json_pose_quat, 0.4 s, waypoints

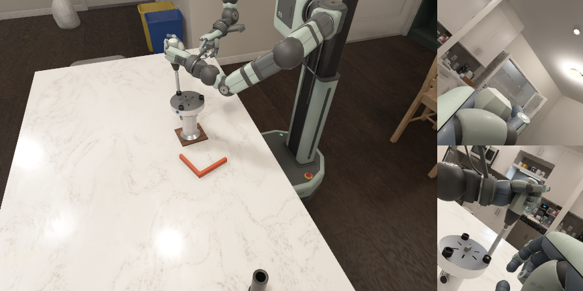R 477 68 1029, 26 47 -84, 89 22 40, 6, tips 14 26 90, 15 53 92, 5 36 62, -8 34 55. L 622 100 1142, 5 -97 22, -97 -10 -21, 0, tips 32 -51 88, 17 -31 66, 5 -27 63, -7 -23 59. Base. Camera 745 1123 1613, -20 -68 -70, -96 29 -1
{"right": {"position": [0.477, 0.068, 1.029], "rotation": [0.033, -0.558, -0.782, -0.278], "gripper": 0.006, "thumb": [0.014, 0.026, 0.090], "index": [0.015, 0.053, 0.092], "middle": [0.005, 0.036, 0.062], "ring": [-0.008, 0.034, 0.055]}, "left": {"position": [0.622, 0.100, 1.142], "rotation": [0.471, 0.403, -0.477, 0.623], "gripper": 0.000, "thumb": [0.032, -0.051, 0.088], "index": [0.017, -0.031, 0.066], "middle": [0.005, -0.027, 0.063], "ring": [-0.007, -0.023, 0.059]}, "base": [0.000, 0.000, 0.000]}

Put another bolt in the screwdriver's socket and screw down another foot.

{"right": {"position": [0.471, 0.012, 1.003], "rotation": [0.028, -0.510, -0.826, -0.240], "gripper": 0.000, "thumb": [0.015, 0.034, 0.087], "index": [0.016, 0.045, 0.089], "middle": [0.005, 0.036, 0.060], "ring": [-0.008, 0.034, 0.053]}, "left": {"position": [0.620, 0.088, 1.160], "rotation": [0.493, 0.429, -0.427, 0.625], "thumb": [0.029, -0.062, 0.081], "index": [0.017, -0.036, 0.042], "middle": [0.005, -0.038, 0.042], "ring": [-0.008, -0.034, 0.040]}}
